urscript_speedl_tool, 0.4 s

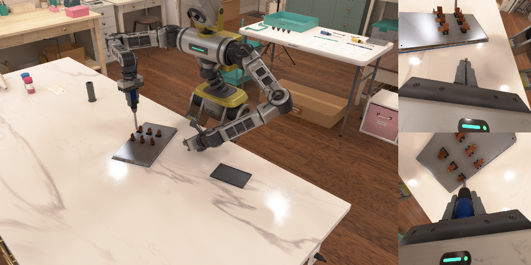R -308 747 1412, 1 100 -1, -71 0 -71, 31. L -59 861 1248, -58 52 63, 73 0 68, 2. Base. Camera 1683, 0 54 84, 100 0 0

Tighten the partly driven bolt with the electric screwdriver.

speedl(in_tool([0.001, -0.002, 0.009, 0.00, 0.00, 0.00]), a=5) # right
rq_move(255) # right
speedl(in_tool([0.000, 0.000, 0.000, 0.00, 0.00, 0.00]), a=5) # left
rq_move(254) # left
set_base([0.000, 0.000, 0.000])
